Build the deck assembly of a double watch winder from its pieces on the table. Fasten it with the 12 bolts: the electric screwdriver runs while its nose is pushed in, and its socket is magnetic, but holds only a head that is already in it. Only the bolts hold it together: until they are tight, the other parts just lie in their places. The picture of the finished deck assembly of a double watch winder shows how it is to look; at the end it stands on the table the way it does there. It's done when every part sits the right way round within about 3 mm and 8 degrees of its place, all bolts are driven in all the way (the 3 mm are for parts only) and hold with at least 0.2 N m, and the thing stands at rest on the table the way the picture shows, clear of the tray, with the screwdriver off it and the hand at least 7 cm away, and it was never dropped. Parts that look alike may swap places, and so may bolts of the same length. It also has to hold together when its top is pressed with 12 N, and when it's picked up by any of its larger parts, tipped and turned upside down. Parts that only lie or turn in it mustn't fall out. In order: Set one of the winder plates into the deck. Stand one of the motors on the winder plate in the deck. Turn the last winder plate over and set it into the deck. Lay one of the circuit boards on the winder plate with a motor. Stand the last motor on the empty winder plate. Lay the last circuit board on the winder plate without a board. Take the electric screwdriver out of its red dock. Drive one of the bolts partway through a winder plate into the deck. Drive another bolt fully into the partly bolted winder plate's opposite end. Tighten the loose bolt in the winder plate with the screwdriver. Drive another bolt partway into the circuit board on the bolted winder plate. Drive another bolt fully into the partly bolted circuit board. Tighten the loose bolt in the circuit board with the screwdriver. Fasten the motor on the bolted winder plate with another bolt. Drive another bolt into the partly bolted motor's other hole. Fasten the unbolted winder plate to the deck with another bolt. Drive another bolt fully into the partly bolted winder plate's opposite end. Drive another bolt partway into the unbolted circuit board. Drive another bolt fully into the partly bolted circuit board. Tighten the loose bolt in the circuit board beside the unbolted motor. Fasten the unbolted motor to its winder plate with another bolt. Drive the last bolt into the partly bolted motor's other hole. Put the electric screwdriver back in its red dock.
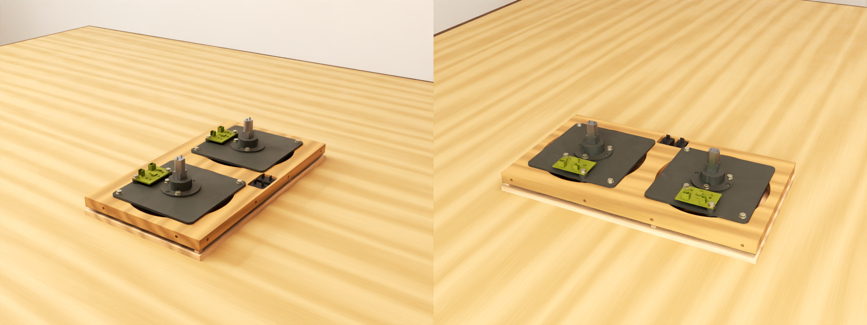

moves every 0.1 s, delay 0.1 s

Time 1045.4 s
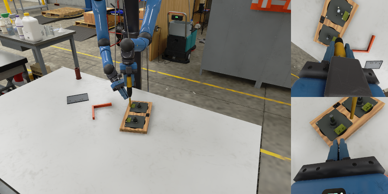C534 R474685518556566450435497424008e421624620 L478646495502599486401500484031e499602579

R507505497502499499500 L499501500
L499500501
hold
hold
hold
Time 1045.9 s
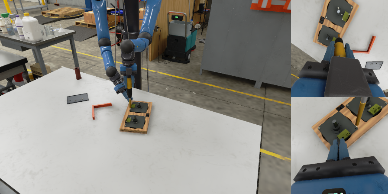C534 R477687516557567452436500423008e422623617 L478647495502599486401500484031e499602579

hold
hold
hold
hold
hold
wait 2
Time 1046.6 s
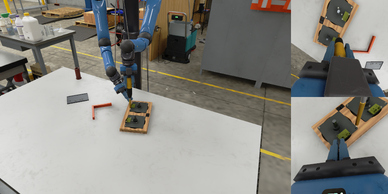C534 R477687516557567452436500423008e422623617 L478647495502599486401500484031e499602579

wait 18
L500500501
L500502500
L501503500
L501501500
L500501501
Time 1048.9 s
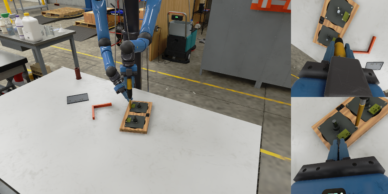C534 R477687516557567452436500423008e422623617 L478649495502599486401500484031e500602579

L499501501
L500501501
L500501501
hold
L500500500
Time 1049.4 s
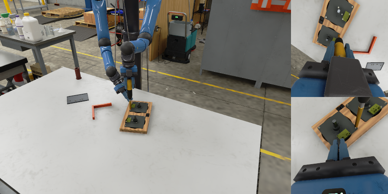C534 R477687516557567452436500423008e422623617 L478650495502599486401500484031e500603580

L500501500
hold
L500500500
hold
hold
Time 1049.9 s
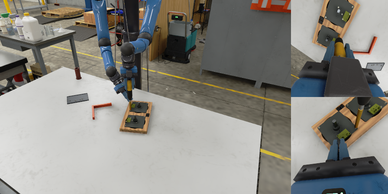C534 R477687516557567452436500423008e422623617 L478651495502599486401500484031e500603579

hold
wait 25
L501499500
hold
hold
L500500500499499499500
